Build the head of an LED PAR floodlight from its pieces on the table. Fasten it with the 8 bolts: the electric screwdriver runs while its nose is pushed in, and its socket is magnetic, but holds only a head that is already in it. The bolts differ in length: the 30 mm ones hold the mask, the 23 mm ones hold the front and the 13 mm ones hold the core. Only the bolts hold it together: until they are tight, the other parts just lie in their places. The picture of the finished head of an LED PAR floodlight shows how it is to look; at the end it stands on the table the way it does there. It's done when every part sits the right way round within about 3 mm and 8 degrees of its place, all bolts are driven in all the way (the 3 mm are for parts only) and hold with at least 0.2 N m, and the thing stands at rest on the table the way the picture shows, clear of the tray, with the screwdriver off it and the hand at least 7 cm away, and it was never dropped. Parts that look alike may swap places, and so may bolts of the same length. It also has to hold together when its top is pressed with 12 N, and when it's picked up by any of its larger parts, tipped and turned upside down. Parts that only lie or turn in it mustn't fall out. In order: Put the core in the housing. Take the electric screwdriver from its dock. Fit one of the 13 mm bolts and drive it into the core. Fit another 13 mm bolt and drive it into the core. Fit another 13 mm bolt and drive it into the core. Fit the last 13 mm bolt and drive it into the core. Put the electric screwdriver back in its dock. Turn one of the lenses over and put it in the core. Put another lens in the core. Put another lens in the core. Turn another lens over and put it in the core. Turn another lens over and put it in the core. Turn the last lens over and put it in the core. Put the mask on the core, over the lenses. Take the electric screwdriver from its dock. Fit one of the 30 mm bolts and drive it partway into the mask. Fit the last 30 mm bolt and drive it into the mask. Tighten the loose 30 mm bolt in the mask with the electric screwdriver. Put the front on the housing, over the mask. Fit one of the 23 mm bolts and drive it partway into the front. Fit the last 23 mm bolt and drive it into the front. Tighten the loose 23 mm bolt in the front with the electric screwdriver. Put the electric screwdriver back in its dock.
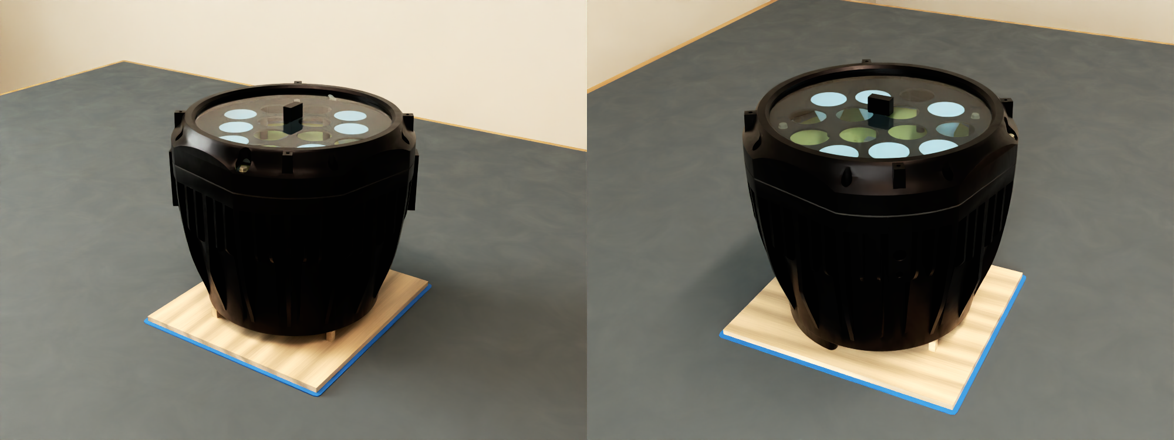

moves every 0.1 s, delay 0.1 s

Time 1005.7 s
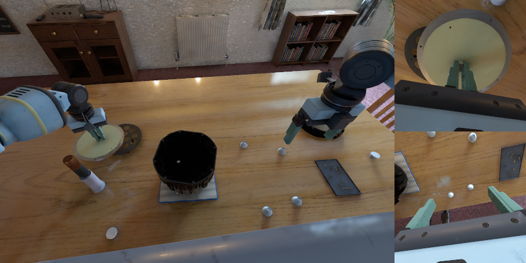C549 R577594324500600500599500513110e634532273 L403634356500600500409500459008e390563282

hold
hold
hold
hold
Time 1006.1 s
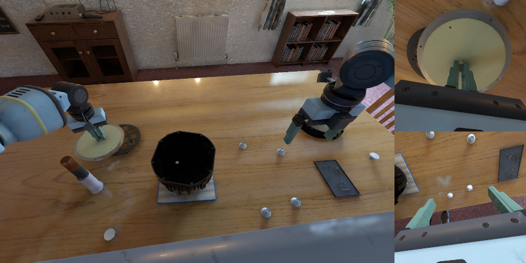C549 R577594324501600500599500513110e634532273 L403634356500600501409500459008e391563282

hold
hold
hold
hold
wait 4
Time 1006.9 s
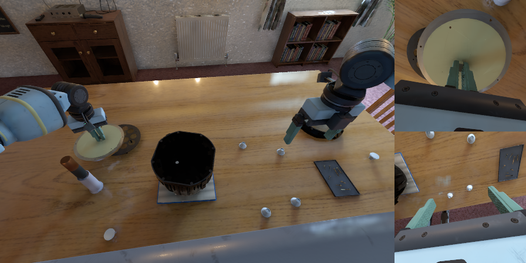C549 R577594324501600500599500513110e634533273 L403634356500600501409500459008e391563282

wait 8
L503495499500498500500
L508491497500496500500
L514485495500494500500
L520480493500491500500
L527473492500488500500
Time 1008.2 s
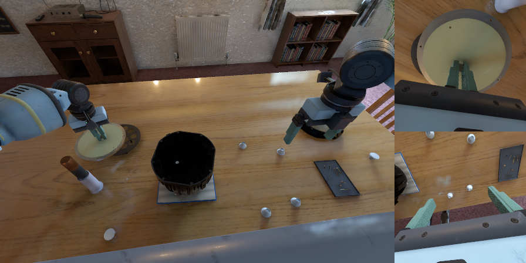C549 R577594324501600500599500513110e634532273 L406631355500600500411500454008e390562281

L533468491500486500500
L535466490500484500500
L535467489500483500500
L536468488500483500500e504486505
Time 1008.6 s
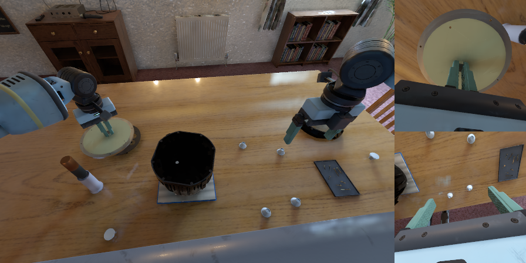C549 R577594324500600500599500513110e634533273 L420619351500600501423500436008e388557281

L538470487499484500500
L540474487499484500500
L542478487500483500500
L543483487500483500500e514492510
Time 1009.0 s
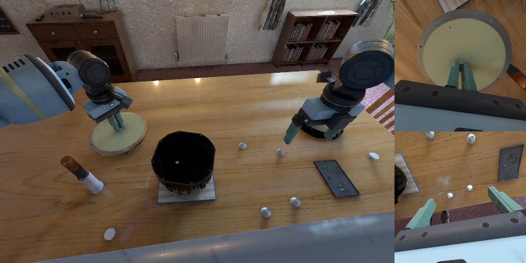C549 R577594324501600500599500513110e634533274 L436607346499600500442500419008e391552284

L544488486500484500500
L544493486500484500500
L544495486500483499500
L545497485499483500500e523499512
